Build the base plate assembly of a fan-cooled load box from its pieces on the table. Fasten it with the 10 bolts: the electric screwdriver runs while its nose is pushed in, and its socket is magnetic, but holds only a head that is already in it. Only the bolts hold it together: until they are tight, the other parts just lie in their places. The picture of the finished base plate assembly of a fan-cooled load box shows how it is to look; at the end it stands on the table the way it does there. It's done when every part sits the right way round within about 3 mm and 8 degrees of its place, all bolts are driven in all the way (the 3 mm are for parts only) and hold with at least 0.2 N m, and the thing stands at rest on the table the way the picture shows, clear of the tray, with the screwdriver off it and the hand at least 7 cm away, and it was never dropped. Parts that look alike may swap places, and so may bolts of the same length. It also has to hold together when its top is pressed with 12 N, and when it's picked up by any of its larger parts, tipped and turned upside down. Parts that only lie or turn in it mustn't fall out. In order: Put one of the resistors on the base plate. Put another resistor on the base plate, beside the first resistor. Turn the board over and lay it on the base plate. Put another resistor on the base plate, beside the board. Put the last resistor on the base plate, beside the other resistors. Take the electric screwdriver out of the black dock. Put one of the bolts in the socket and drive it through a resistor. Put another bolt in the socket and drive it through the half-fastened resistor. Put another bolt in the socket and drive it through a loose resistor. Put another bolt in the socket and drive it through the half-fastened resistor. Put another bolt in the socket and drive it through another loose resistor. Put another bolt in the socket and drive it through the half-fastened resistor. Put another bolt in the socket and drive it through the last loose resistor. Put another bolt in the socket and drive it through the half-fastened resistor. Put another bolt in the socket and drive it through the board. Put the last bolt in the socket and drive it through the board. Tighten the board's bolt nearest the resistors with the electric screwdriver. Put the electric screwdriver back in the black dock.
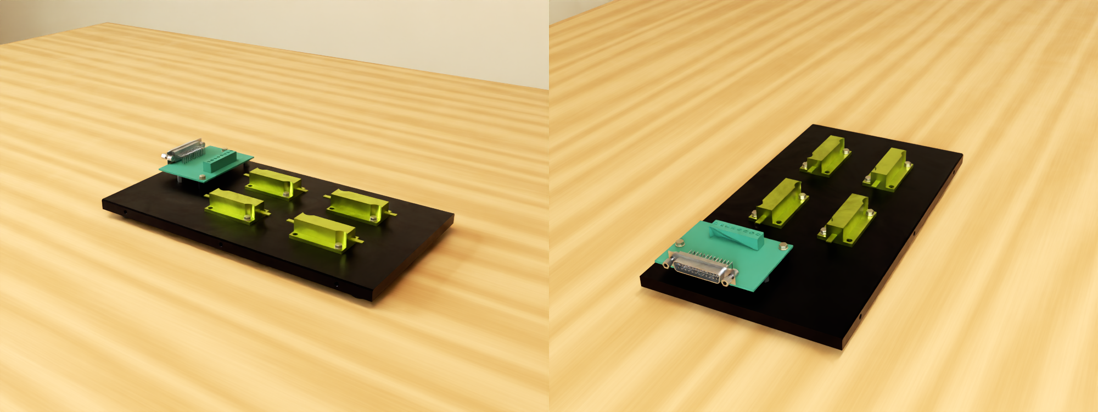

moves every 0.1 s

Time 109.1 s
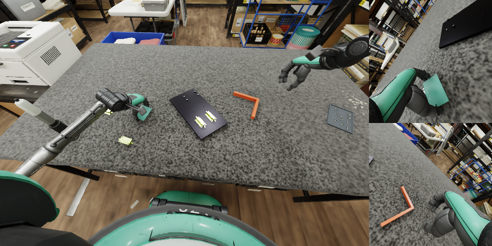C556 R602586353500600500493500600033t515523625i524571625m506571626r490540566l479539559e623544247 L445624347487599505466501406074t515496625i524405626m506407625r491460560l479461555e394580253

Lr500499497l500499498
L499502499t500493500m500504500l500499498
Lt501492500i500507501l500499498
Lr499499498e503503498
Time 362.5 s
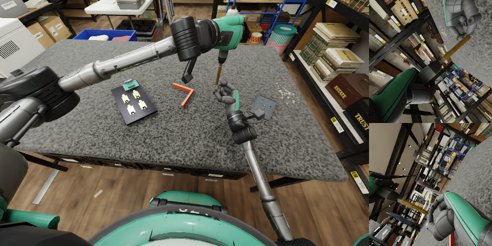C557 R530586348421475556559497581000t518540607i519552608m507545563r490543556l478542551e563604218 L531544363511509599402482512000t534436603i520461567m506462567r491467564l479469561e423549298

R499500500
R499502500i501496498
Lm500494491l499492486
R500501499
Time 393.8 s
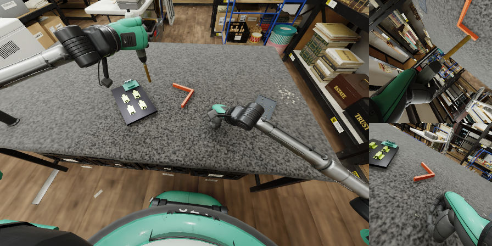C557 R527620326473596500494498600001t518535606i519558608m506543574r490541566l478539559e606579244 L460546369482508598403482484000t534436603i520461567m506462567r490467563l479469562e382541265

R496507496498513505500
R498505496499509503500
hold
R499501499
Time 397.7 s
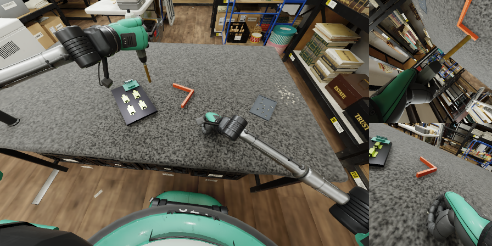C557 R520629324469595501504500600000t518540604i519554606m507543568r490540561l479540555e599586242 L460547369482508598403482484000t534436603i520461567m505462567r490467563l479469562e382541265

R500501500i500498500m500500497l500501498 Lm500493492
Rt500501500r500501498l500501498
Rm500501498 Lr499493488
Rt500502500r500501499l500501499
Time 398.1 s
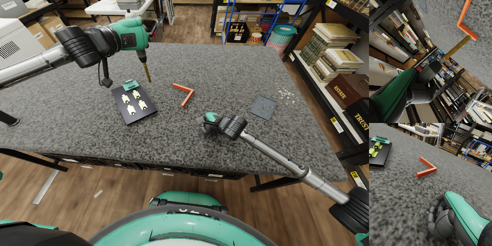C557 R520629324469595501504500600000t518540605i519554606m507543565r490541559l478541553e599586242 L460547369482508598403482484000t534436603i520461567m505462567r490467563l479469562e382541265

Rr500501499
hold
Rr500501499 Li501492490r500492489
Ri500498499
hold
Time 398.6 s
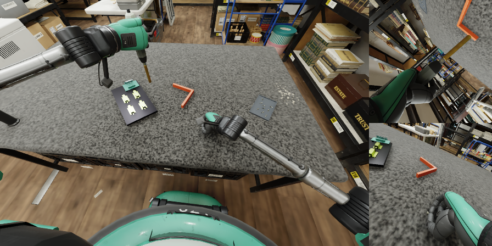C557 R520629324469595501504500600000t518540605i519554607m507544565r490542557l478541552e599586242 L460547369482508598403482484000t534436603i520461566m506462567r491467564l479469562e382541265

Re476525477
hold
R501501499t500502499
R501500500 Lm500494491l500492487
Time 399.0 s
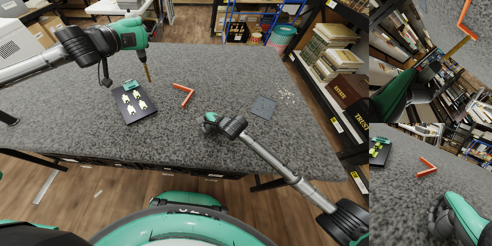C557 R520629324469595501504500600000t518541605i519554607m507544565r490542557l478541552e593592237 L460547369482508598403483484000t534436603i520461566m506462567r491467564l479469562e382541265

hold
R500499500 Lr499493488
R500498499
R500496499
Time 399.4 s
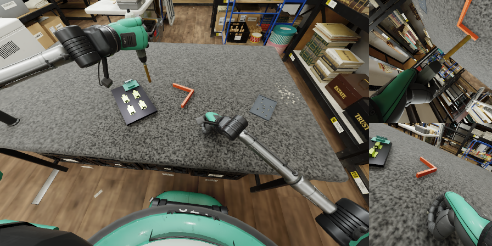C557 R520629324469595501504500600000t518541605i519554607m507544565r490542557l478541552e593592236 L460547369482508598403482484000t534436603i520461566m506462567r491467563l479469562e382541265

R501494499 Ll499492487
R501492500
R501490500
R500491500
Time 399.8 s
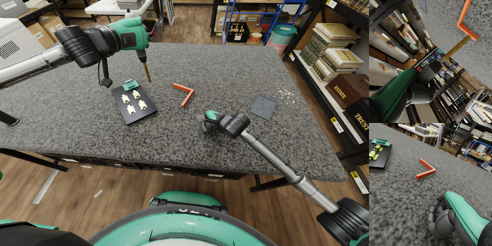C557 R520626324469595501504500600000t518541605i519554607m507544565r490542557l478541552e593592237 L460547369482508598403482484000t534436603i520461566m506463567r491467563l479469561e382541265

hold
hold
hold
R500499500 Lr498493489
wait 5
Lr499492489
hold
Lm499493492
hold
hold
Lr500493488
hold
hold
hold
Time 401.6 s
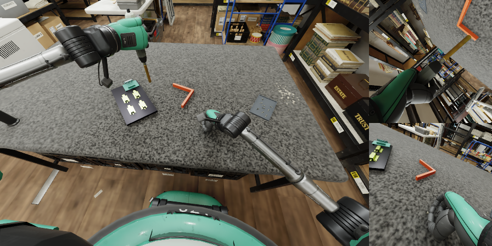C557 R520625324469595501504500600000t518541605i519554607m507544565r490542557l478541552e593591237 L460547369482508598403482484000t534436603i520461567m505462567r491467563l479469561e382541265

hold
Lm500493491
hold
hold
hold
hold
Lr499493489
hold
hold
hold
hold
Ll499492487
Li500492491
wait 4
Lm500494491
hold
hold
hold
Li501492490
hold
hold
Ri500497499 L501499499
R501497500500500501500t500503499l500500499 L505498499500501500500
R502493500501500503500m500501499r500501499 L511497498500502500500r499493489
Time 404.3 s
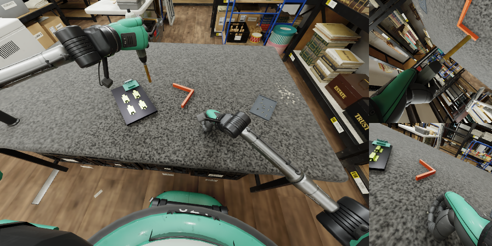C557 R520625324469595501504500600000t518540605i519554607m507544564r490542557l478541552e593591237 L461546369482508598403482484000t534436603i520461566m505462567r491467563l479469561e382541265

R504485502502501508500i501496498 L519494498500503500500
R507478505502501513500m500501499 L527491497499504500500
R513471511503502521500m500500499r500500499 L536489496499505500500e514501522
R517469515504502527500 L543490496499506500500
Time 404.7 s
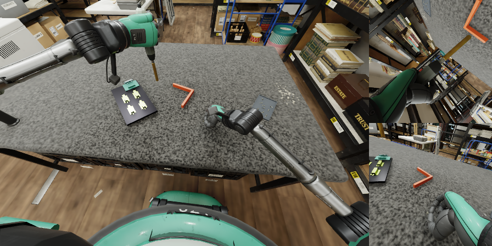C557 R522616326453588504506498600000t518540605i519553607m507545563r490543556l478541551e598589234 L471543368488507599402482489000t534436603i520461566m505462567r491467563l479469561e386542271

R520472517505503532500 L548491496499506500500
R520476517505503534500 L548490496500507500500i501492491
R519482516505503534500 L546492496500507500500
R518486516505504533500e505497490 L543494495499507499500
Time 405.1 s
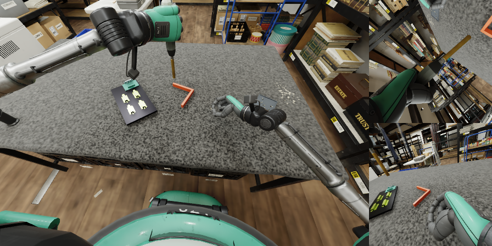C557 R528605333420559511510495599000t518540605i519553607m507545563r490543556l478541551e604585228 L490540367496507600402482498000t534436603i520461567m505462567r491467563l479469561e395544282

R519488517505504533500e484514488 L544494494499507499500
R518486517505504534500e461530488 L545494494500507500500
R517483517506504535500 L546495494500507500500
R514481516506504535500 L546496495499507500500m500493492
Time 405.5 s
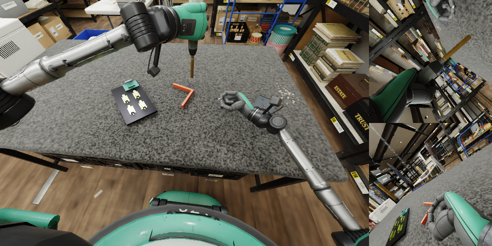C557 R535598340403516519518495598000t518541605i519553607m507545563r490543556l478541551e593594225 L509538365506507600402482507000t534436603i520461567m505462567r491467563l479469561e406545291

R507482515505502531500t501504499 L544498495499507500500e530498518
R499485514504499526500 L542500496500506500500
R490489512503497518500 L535503496500505499500
R483493509501495511500 L529507497499505499500
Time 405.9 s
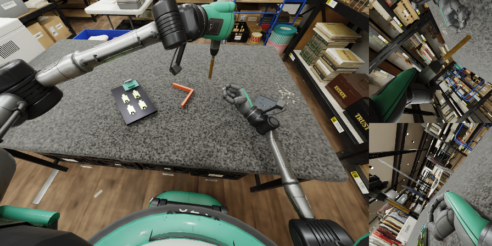C557 R536591346404479518520496598000t518541606i519553607m507545563r490543556l478541551e576601230 L526538364514507599403482515000t534436603i520461567m506462567r491467563l479469561e418545297

R480496506500495506500 L519509497l500492487
R483498503500496502500t500503498 L512511498500502500500
R489499501 L505511499500501500500
L502509499
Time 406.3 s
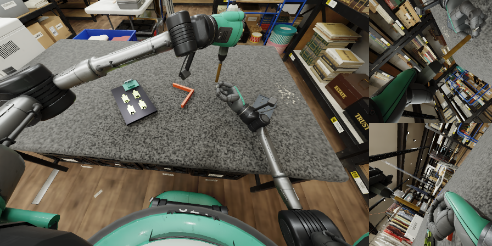C557 R530589348404474513514497599000t518541606i519553607m507545563r490543556l478541551e573601234 L532543363517507598403483518000t534436603i520461567m506462567r491467563l479469561e422548298

L500506499
R500499499500499500500 Ll499492487
hold
hold
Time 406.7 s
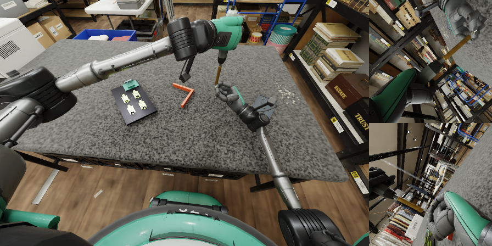C557 R529589348404474512513497599000t518541606i519553607m507545563r490543556l478541551e573601234 L532545363517507598403483518000t534436603i520461567m506462567r491467563l479469561e422549297

R500500500
hold
hold
hold
hold
hold
hold
Lm500494491
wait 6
R500499499500501500500
R498495499500504500500 Li501493490
R497491498500507500500
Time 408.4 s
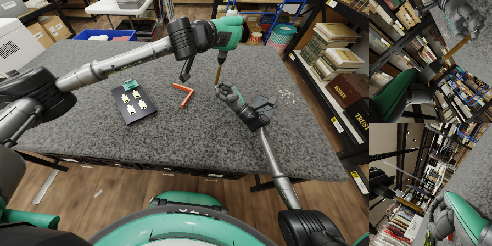C557 R529589348404474514516497599000t518541606i519553607m507545563r490543556l478541551e572601233 L532545363517507598403483518000t534436603i520461566m506462567r491467563l479469561e422549297

R497491498
R498494498500503500500
Lm499493492
R500498499
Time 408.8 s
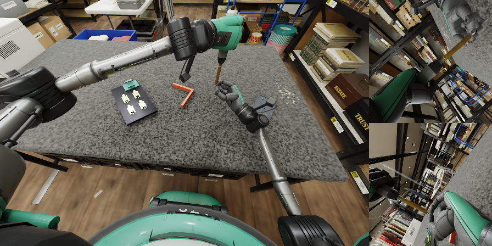C557 R528587348405475520521497598000t518541606i519553607m507545563r490543556l478541551e572602230 L532545363517507598403483518000t534436603i520461566m506462567r491467563l479469561e422549297

hold
Rt501504498 Li501492491
hold
hold
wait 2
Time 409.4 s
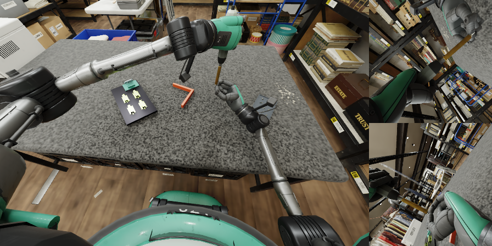C557 R528586347405474519521497598000t518541606i519553607m507545563r490543556l478541551e572602230 L532545363517507598403483518000t534436603i520461566m505462567r491467563l479469561e422549297

R500499500
R500498501 Lm500493492
R500498502500499500500
R499499501500498500500
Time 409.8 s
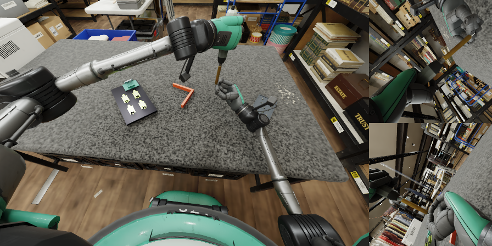C557 R529586348405474519520497598000t518541606i519553607m507545563r490543556l478541551e572601231 L532544363517507598403483518000t534436603i520461566m505462567r491467563l479469561e422549297

R499499499500498500500
R499499498500498500500
R500499498500498500500
R501499499500497500500
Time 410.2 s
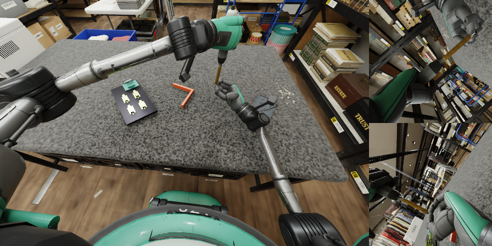C557 R528586347405474516517497598000t518541606i519553607m507545563r490543556l478541551e573601232 L532545363517508598403483518000t534436603i520461566m505462567r491467563l479469561e422549297

R502499500501497500500
R502499501501497500500
R501499502500498500500 Lm500494491
R500499502500498500500
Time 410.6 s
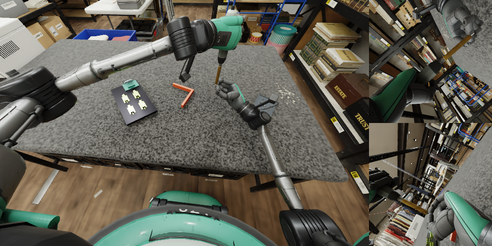C557 R529586348404474512513497599000t518541606i519553607m507545563r490543556l478541551e573601234 L532545363517507598403483518000t534436603i520461566m505462567r491467563l479469561e422549297

R499499501500498500500
R498499500500497500500
hold
R499498499500497499500
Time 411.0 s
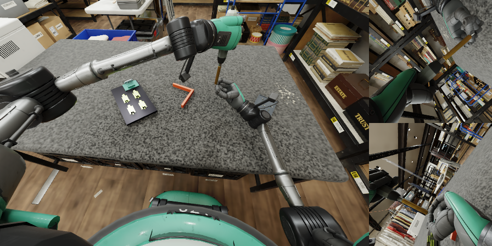C557 R528586348404474509510497599000t518541606i519553607m507545563r490543556l478541551e574600235 L532545363517507598403483518000t534436603i520461566m505462567r491467563l479469561e422549297

R500498498 Lr499492489
R501498499500497500500 Li500492491
R501499499
hold
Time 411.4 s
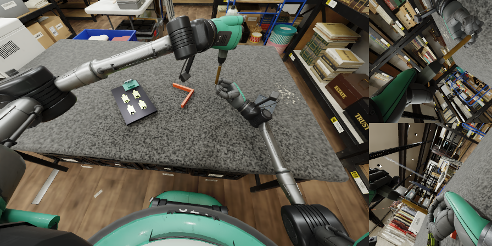C557 R529586347404474506507497600000t518541606i519553607m507545563r490543556l478541551e575600236 L532544363517508598403483518000t534436603i520461566m505462567r491467563l479469561e422549297

hold
R499500499
R499501499
Li501492491m500493492
hold
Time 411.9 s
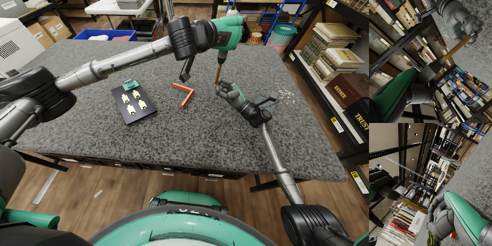C557 R529586347404474506507497600000t518541606i519553607m507545563r490543556l478541551e575600236 L532545363517508598403483518000t534436603i520461566m505462567r491467563l479469561e422549297

hold
hold
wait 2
R500501500
hold
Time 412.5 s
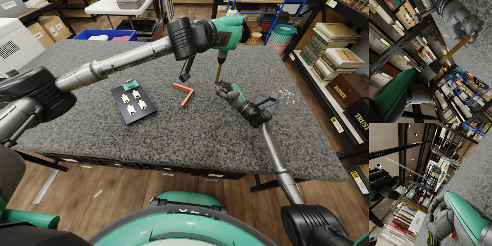C557 R528586347404474506507497600000t518541606i519553607m507545563r490543556l478541551e575600236 L532545363517507598403483518000t534436603i520461567m506462567r491467563l479469561e422549297

Rt501504498
hold
hold
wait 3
R500501500
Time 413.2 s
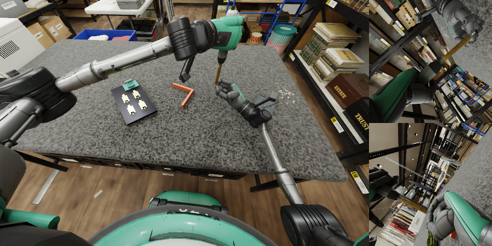C557 R529587347404474506507497600000t518541606i519553607m507545563r490543556l478541551e575600236 L532545363517507598403483518000t534436603i520461567m506462567r491467563l479469561e422549297

R500502500
R500503500
R501504499
R501504499
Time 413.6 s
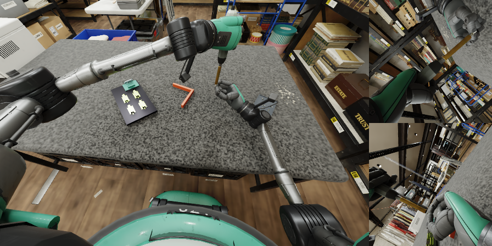C557 R529588347404474506507497600000t518541606i519553607m507545563r490543556l478541551e574600236 L532545363517507598403483518000t534436603i520461567m506462567r491467563l479469561e422549297

Li502492490
hold
R500500500
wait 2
Li500492491
Lm500494491
hold
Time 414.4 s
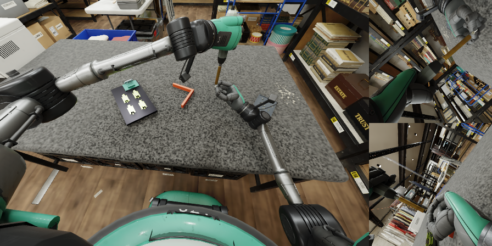C557 R529589347404474506507497600000t518541606i519553607m507545563r490543556l478541551e574600236 L532545363517507598403483518000t535436603i520461566m505462567r491467563l479469561e422549297

hold
hold
hold
hold
hold
hold
hold
hold
hold
Lm499493492
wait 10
Lm500494491
hold
hold
hold
hold
hold
hold
hold
hold
Rt501504498
Lm500493492
hold
hold
hold
hold
R499499500500498500500
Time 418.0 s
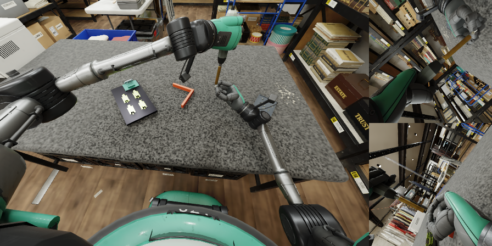C557 R529589347404474506507497600000t518541606i519553607m507545563r490543556l478541551e574600236 L532545363517507598403483518000t535436603i520461566m505462567r491467563l479469561e422549297

R499499501500492500500
R499499501500486500500
R500499501500484500500
R499499501500483500500
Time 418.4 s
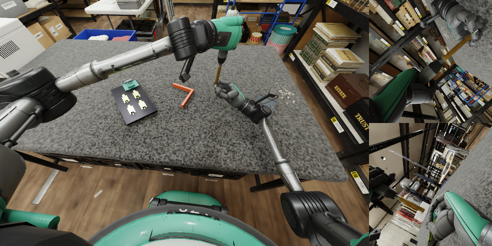C557 R528589347404474489489497599000t518541606i519553607m507545563r490543556l478541551e576597244 L532545363517507598403483518000t535436603i520461566m505462567r491467563l479469561e422549297

R499499501500483499500 Li501493490
R500499501500485499500
R500499500500491500500
hold
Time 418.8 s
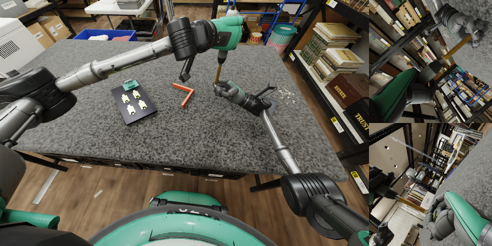C557 R528588347408474472472497596000t518541606i519553607m507545563r490543556l478541551e577592254 L532545363517507598403483518000t535436603i520461566m505462567r491467563l479469561e422549297

hold
hold
Lm500494491
Li501492491
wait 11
Lm500493492
hold
R501498500500503500500i500497498
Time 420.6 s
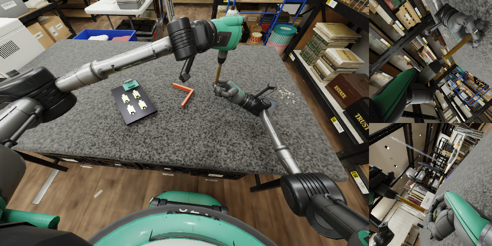C557 R528588347407474473472497596000t518541606i519553607m507545563r490543556l478541551e577592254 L532545363517507598403483518000t535436603i520461566m506462567r491467563l479469561e422549297

R501495499500507500500e505505487
R501494498500506500500
R500495498
R500497500500501500500
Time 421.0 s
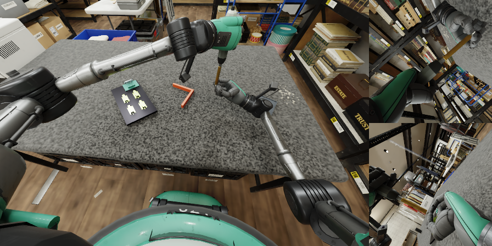C557 R529587347406474479479497598000t518541606i519553607m507545563r490543556l478541551e578594250 L532545363517507598403483518000t535436603i520461566m506462567r491467563l479469561e422549297

R500498500
Li500492491
hold
hold
hold
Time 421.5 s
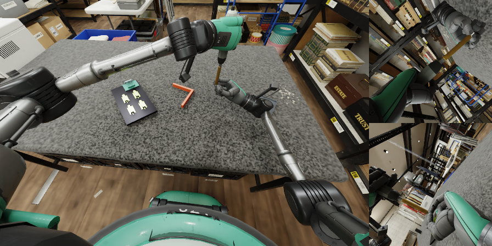C557 R529586347406474479479497598000t518541606i519553607m507545563r490543556l478541551e578594250 L532545363517507598403483518000t534436603i520461566m506462567r491467563l479469561e422549297

Lr500493489
hold
hold
R500498500
hold
hold
Li501492491
Lm499494491r499493489
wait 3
R500499500
R500499501
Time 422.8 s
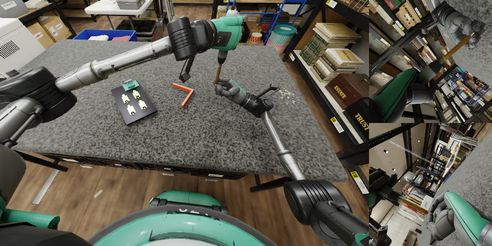C557 R529586347406474479479497598000t518541606i519553607m507545563r490543556l478541551e578594250 L532545363517507598403483518000t534436603i520461567m505462567r491467563l479469561e422549297

R499499501500499500500
R498499500500498500500
R498499499500498500500 Li501493490
R499499498500498500500
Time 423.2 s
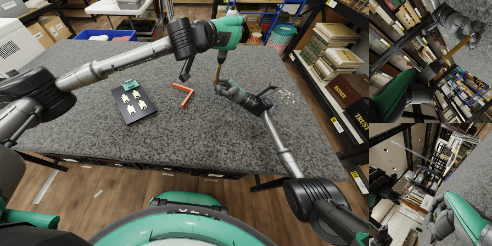C557 R528586347406474477477497597000t518541606i519553607m507545563r490543556l478541551e578593251 L532545363517507598403483518000t534436603i520461566m505462567r491467563l479469561e422549297

R501499498500497500500 Lm500493491
R502499498501497500500
R502499500501497500500
R501499501500498500500
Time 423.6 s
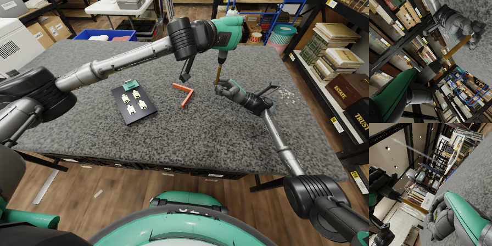C557 R529586347407474473473496596000t518541606i519553607m507545563r490543556l478541551e578592253 L532545363517508598403483518000t535436603i520461566m505462567r491467563l479469561e422549297

R500499501500498500500 Lr499493489
R499500501500498500500
R499499501500497500500 Lm500493492
R499499500500497499500
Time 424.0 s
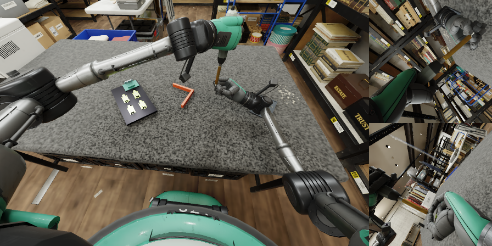C557 R529586347408474470470497595000t518541606i519553607m507545563r490543556l478541551e578591255 L532545363517507598403483518000t534436603i520461566m505462567r491467563l479469561e422549297

R499499499500497499500
R499498499
R500498499500498500500 Li501492491
R500498500500497500500
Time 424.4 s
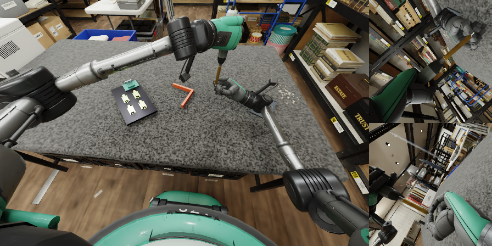C557 R529586347409475467467497594000t518541606i519554607m507545563r490543556l478541551e578590256 L532545363517507598403483518000t535436603i520461566m505462567r491467563l479469561e422549297

hold
R500499501
R500501501
R500502500
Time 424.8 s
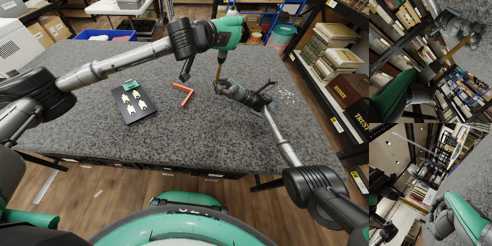C557 R529586347410474466465497594000t518541606i519553607m507545563r490543556l478541551e578589258 L532545363517507598403483518000t535436603i520461566m505462567r491467563l479469561e422549297

R499502500
hold
Rt500504497
hold
